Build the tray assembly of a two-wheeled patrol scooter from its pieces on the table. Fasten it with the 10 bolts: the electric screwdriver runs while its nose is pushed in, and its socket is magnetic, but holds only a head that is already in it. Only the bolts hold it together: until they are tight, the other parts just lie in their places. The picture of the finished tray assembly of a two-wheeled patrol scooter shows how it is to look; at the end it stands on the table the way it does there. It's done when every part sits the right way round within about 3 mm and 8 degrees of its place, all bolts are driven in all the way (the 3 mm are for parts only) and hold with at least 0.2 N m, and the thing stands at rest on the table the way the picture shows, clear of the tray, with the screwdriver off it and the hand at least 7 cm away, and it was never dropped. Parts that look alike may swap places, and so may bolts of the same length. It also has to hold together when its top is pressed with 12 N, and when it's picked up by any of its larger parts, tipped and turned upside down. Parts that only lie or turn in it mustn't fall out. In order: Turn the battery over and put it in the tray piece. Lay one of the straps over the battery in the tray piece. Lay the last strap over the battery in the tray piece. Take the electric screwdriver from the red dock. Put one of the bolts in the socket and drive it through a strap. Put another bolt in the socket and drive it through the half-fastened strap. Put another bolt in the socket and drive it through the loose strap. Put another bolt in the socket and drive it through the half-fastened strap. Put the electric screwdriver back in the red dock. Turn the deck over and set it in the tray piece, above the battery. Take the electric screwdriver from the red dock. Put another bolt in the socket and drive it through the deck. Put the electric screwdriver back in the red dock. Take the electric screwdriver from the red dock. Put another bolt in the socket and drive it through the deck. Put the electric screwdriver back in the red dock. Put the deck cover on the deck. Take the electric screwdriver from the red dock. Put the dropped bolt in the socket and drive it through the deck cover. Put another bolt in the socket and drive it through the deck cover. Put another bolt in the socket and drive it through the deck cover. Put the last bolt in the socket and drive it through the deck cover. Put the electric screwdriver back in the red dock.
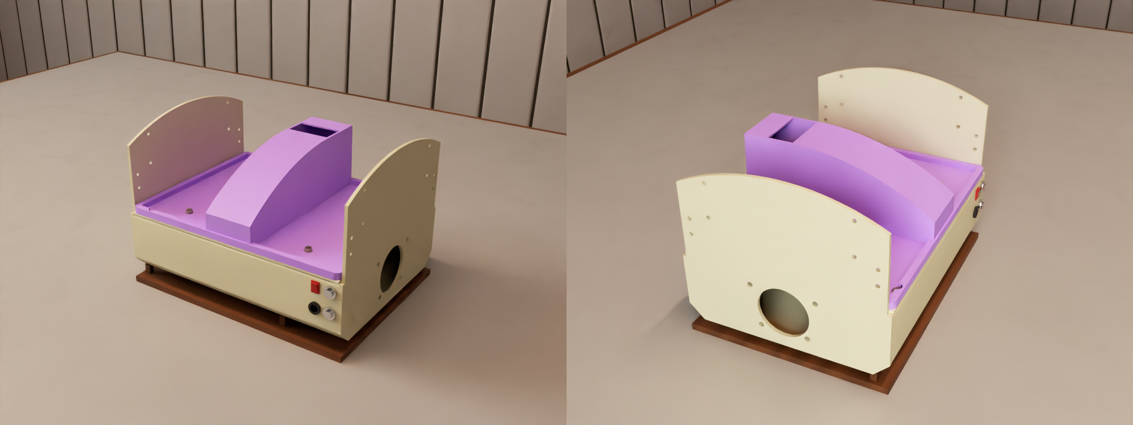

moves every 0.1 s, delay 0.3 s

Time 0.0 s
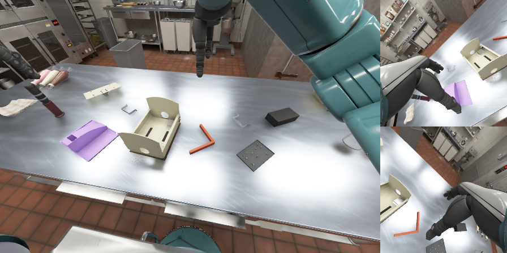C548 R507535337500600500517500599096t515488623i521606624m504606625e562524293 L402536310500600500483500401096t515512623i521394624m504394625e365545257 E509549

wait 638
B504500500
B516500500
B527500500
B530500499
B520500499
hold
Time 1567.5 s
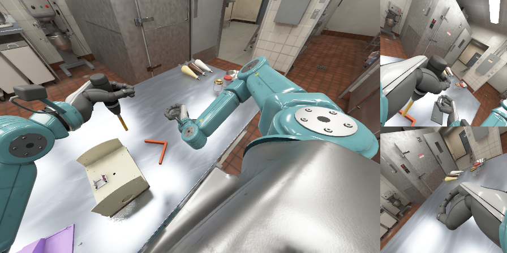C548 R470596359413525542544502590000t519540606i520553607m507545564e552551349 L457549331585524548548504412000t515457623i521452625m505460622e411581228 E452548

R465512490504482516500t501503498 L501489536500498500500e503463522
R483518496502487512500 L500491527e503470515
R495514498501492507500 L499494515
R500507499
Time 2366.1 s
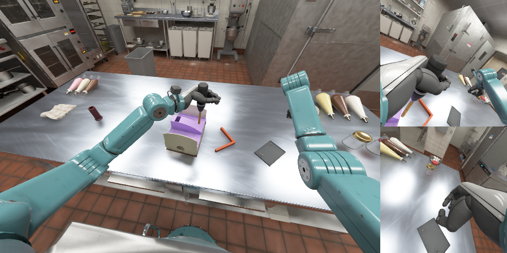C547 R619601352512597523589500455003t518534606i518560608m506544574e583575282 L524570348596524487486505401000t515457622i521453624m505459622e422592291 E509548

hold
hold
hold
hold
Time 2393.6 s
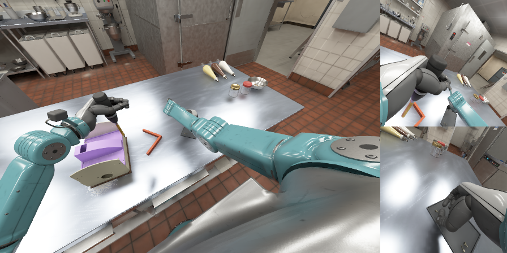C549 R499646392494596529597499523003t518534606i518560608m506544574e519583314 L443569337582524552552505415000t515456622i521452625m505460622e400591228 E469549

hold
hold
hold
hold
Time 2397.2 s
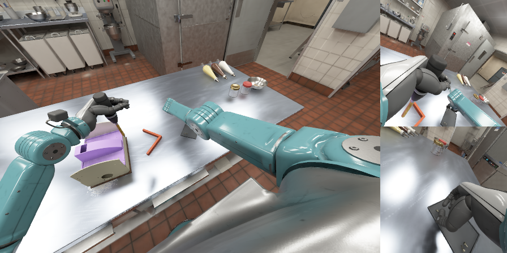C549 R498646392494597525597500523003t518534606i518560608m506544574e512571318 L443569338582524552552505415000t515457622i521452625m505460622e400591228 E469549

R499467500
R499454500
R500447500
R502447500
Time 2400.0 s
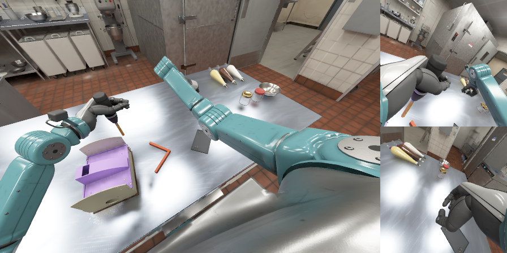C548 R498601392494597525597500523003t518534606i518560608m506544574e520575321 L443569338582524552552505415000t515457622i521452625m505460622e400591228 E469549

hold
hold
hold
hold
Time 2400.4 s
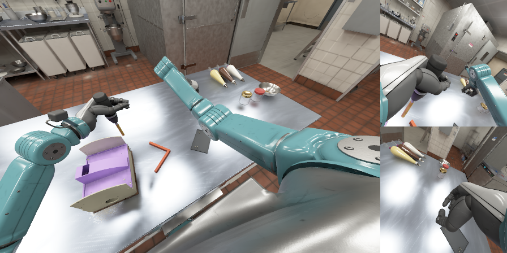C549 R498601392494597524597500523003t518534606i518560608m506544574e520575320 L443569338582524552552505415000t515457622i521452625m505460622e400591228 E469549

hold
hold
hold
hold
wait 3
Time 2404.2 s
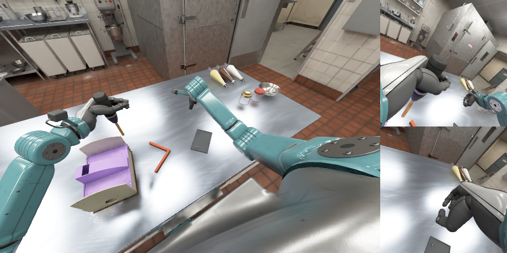C549 R503614386483598508530498595003t518534606i518560608m506544574e554595312 L443569338582524552552505415000t515457622i521452625m505460622e400591228 E469549

R505512494500469499500
R505513493500469499500
R505513493501469499500
R505514493501469499500
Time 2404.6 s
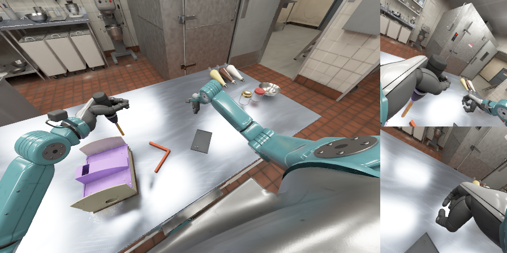C549 R505619382484599498483499599003t518534606i518560608m506544574e567594311 L443569338582524552552505415000t515457622i521452625m505460622e400591228 E469549

R505513494501469499500
R505512494502469500500
R505511493502469500500 Li496534476
R505512493501468499500
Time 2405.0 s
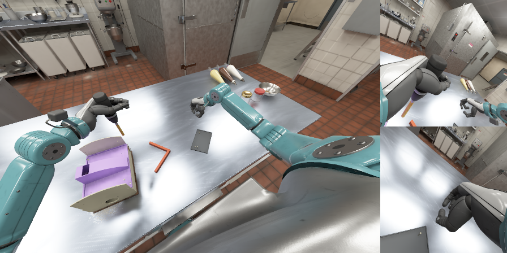C549 R507624379489599493441499581003t518534606i518560608m506544574e575590311 L443569338582524552552505415000t515457622i521452625m505460622e400591228 E469549

R505512493501468499500
R504512493502468499500
R505512493502469499500
R505512493502469499500
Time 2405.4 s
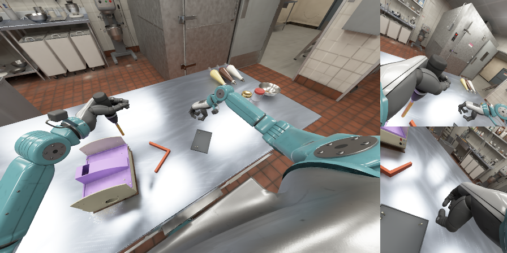C549 R510630376493599491411498545003t518534606i518560608m506544574e576587314 L443569338582524552552505415000t515457622i521453625m505460622e400591228 E469549

R504513493502471499500
R503514495501477499500
R502516497501487499500
R501516499500495499500
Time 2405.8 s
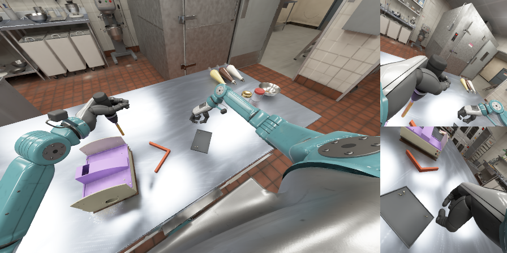C549 R512635373499600492400499501003t518534606i518560608m506544574e570584318 L443569338582524552552505415000t515457622i521453625m505460622e400591228 E469549

R500511500500499499500
hold
hold
hold
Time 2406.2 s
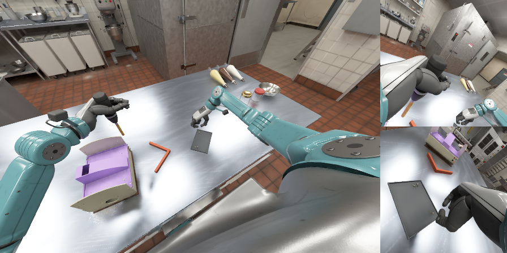C549 R513642372501600493402500478003t518534606i518560608m506544574e564583321 L443569338582524552552505415000t515457622i521453625m505460622e400591228 E469549

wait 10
Li496534477
hold
hold
hold
hold
hold
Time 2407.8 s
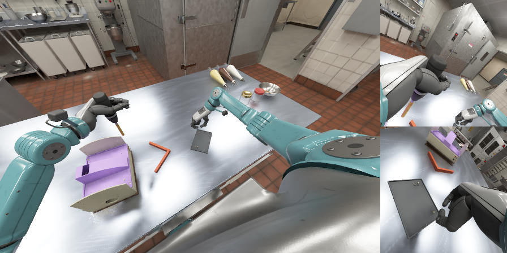C549 R513642372502600493402500478003t518534606i518560608m506544574e564583321 L443569338582524552552505415000t515457622i521452625m505460622e400591228 E469549

hold
hold
hold
hold
hold
hold
hold
hold
hold
hold
Lt512470483
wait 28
R501505499497500499500
R501509499493501499500
R500512499492501499500
R500513498493501498500
R501514498496501498500
R501513498
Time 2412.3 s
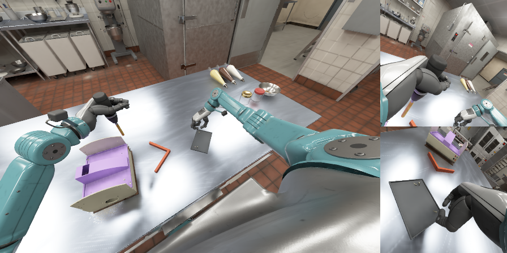C549 R513645372503599487402500479003t518534606i518560608m506544574e560583322 L443569338582524552552505415000t515457622i521452625m505460622e400591228 E469549

R500508499
R500503500
hold
hold
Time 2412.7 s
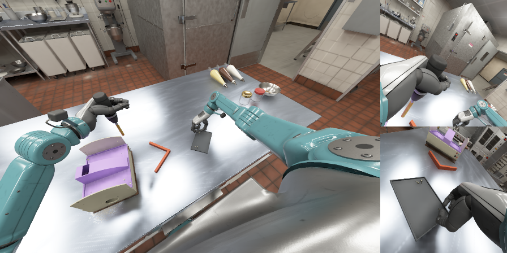C549 R513651370504598481402500480003t518534606i518560608m506544574e553581324 L443569338582524552552505415000t515457622i521452625m505460622e400591228 E469549

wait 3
R501501500
R501502501
hold
R499501500
R499502499
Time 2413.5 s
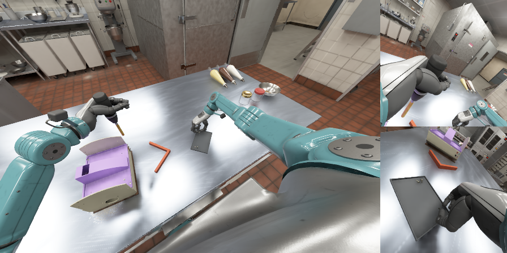C549 R513651370504598482402500480003t518534606i518560608m506544574e553581324 L443569338582524552552505415000t515457622i521452625m505460622e400591228 E469549

R499503499
R499503499
R499503500
R500500500
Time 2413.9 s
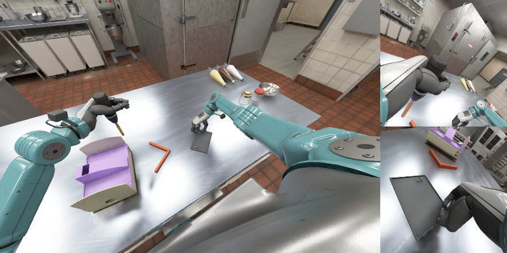C549 R513652371504598482402500480003t518534606i518560608m506544574e552580325 L443569338582524552552505415000t515457622i521452625m505460622e400591228 E469549

hold
hold
Ri500501500
hold
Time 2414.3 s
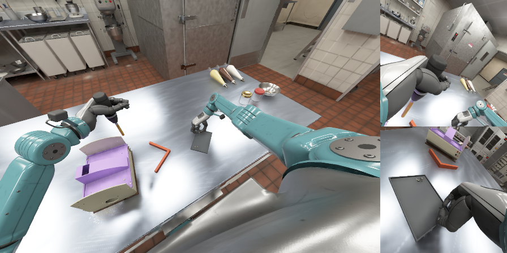C549 R513653371504598482402500480002t518534606i518559607m506544574e551580325 L443569338582524552552505415000t515457622i521452625m505460622e400591228 E469549

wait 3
R501500499i499501501
R502500500
R503501501
R503502501
R503502500
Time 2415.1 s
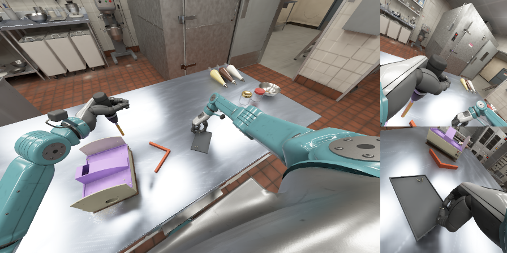C549 R513652370504598482402500480003t518534606i518560608m506544574e551580325 L443569338582524552552505415000t515457622i521453625m505460622e400591228 E469549

R504501500
R505501500
R504501501
R504501501
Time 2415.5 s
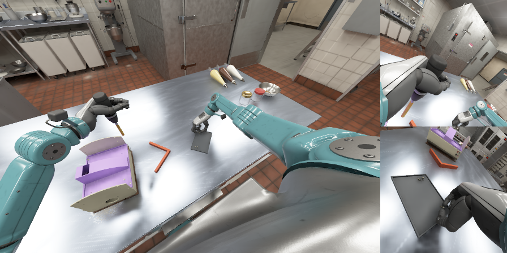C549 R514653371504598482402500480003t518534606i518560608m506544574e551580325 L443569338582524552552505415000t515457622i521453625m505460622e400591228 E469549

R504501500i500499499
R504501500
R504501501
R503501501i500499500
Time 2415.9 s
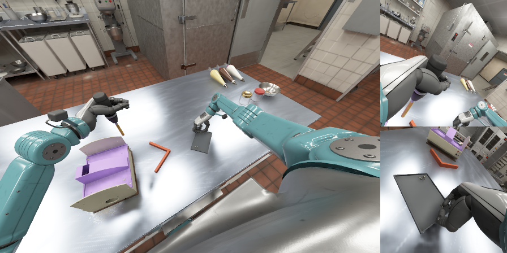C549 R516653371504598482402500480003t518534606i518561608m506544574e551579325 L443569338582524552552505415000t515457622i521453625m505460622e401591228 E469549

hold
hold
hold
Rt499498501
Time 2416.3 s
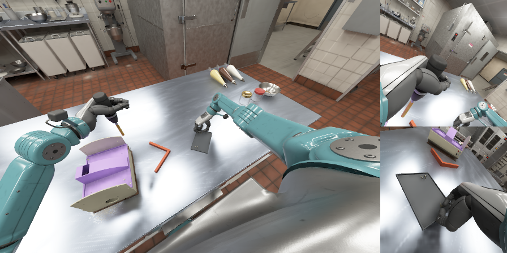C549 R517653371504598482402500480001t518535606i518560608m506544574e552579326 L443569338582524552552505415000t515457622i521453625m505460622e400591228 E469549

Rt499498502e496501499
hold
Rt499497502
hold
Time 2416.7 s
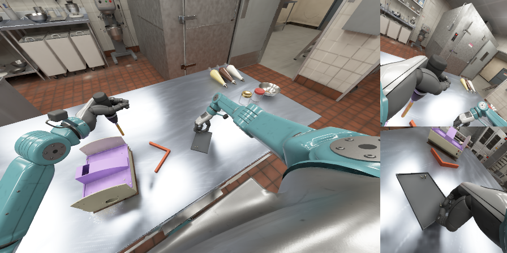C549 R518653371504598482402501480001t518536606i518559608m506544574e552579326 L443569338582524552552505415000t515457622i521453625m505460622e400591228 E469549

R501501500
R501496500
R500490499500502500500
R500489499501506500500
R500493499501509500500t500501499
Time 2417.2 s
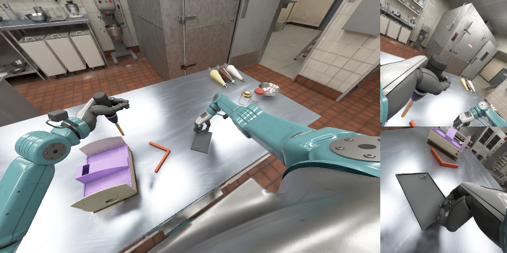C549 R517653372504598482402501480002t518535607i518559608m506544574e551579325 L443569338582524552552505415000t515457622i521453625m505460622e400591228 E469549

R500496500501510501500
R500497500501510501500
R500496500502511500500
R500496499502511500500
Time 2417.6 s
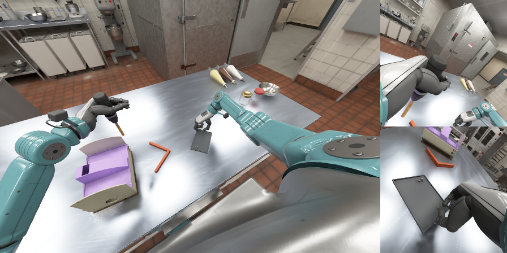C549 R517649371503598483401501489003t517533607i518559608m506544574e558584321 L443569338582524552552505415000t515457622i521453625m505460622e400591228 E469549

R501496499502510500500
R501496500501510500500
R501497500501511500500
R501497499502511500500
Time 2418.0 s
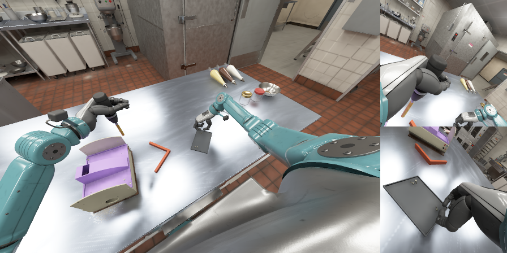C549 R517648371500599485400501505003t517534607i518559608m506544574e565589316 L443569338582524552552505415000t515457622i521453625m505460622e400591228 E469549

R500497499502510500500
R500497499502510500500
R500497500502511500500
R500497499502511500500
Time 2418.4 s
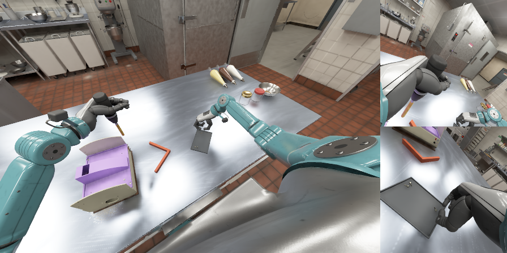C549 R518646371499599487402501521003t517534607i518559608m506544574e571591312 L443569338582524552552505415000t515457622i521453625m505460622e400591228 E469549

R501497499501510500500
R501497500501510499500
R501496500502511499500
R501496499502511500500e505507489
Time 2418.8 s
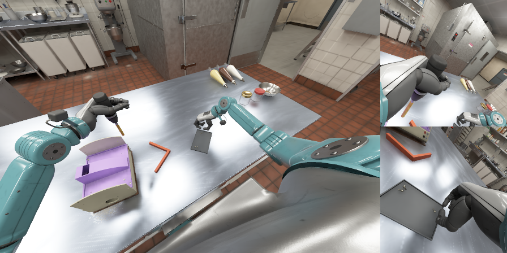C549 R517645371497600491407501537003t517534607i518559608m506544574e575594307 L443569338582524552552505415000t515457622i521453625m505460622e400591228 E469549

R501497499501509500500
R500498499501507500500
R500498500501504500500
hold
